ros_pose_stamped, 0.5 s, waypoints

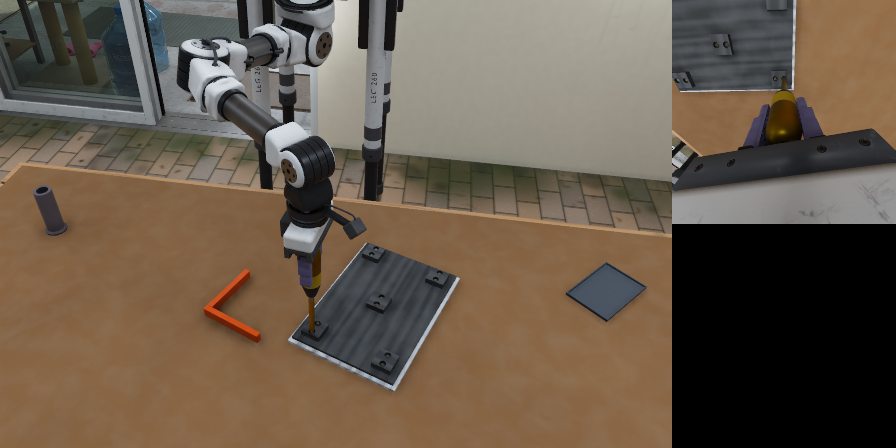R 833 135 947, 0 0 -100, 99 -13 0, 35. Base. Camera 1552 299 1671, -75 -13 -64, -17 98 1
pose: {position: {x: 0.8329, y: 0.1347, z: 0.9465}, orientation: {x: -0.753, y: -0.659, z: -0.001, w: 0.001}}
gripper: {position: 0.0352}
base: {forward: 0.0000, left: 0.0000, turn_left: 0.000}

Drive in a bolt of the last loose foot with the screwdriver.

pose: {position: {x: 0.8327, y: 0.1353, z: 0.9680}, orientation: {x: -0.752, y: -0.659, z: -0.001, w: 0.001}}
gripper: {position: 0.0009}
base: {forward: -0.0004, left: 0.0000, turn_left: 0.000}
